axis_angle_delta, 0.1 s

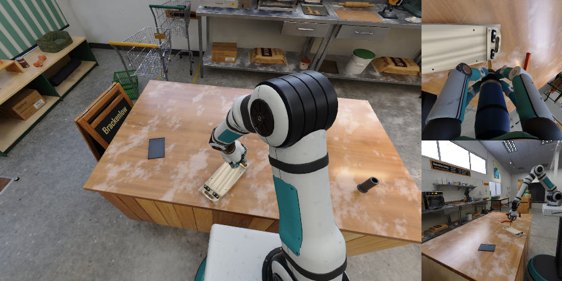R 518 136 150, 30 -37 -88, 0 -92 39, 28, tips 0 -25 146, 21 -5 146, 11 17 146, -13 17 147, -23 -7 146. Base. Camera 17 200 900, 61 9 -78, 15 -99 0

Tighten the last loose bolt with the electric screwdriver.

position: 1.1 0.3 1.2; rotation: 0.80 0.59 0.00 4.0; gripper: 1.3; thumb: 0.2 3.1 -2.0; index: -4.2 1.5 -3.8; middle: -2.2 -3.0 -2.7; ring: 2.5 -3.6 -3.7; little: 4.2 0.8 -3.3
base: 0.0 0.0 0.0
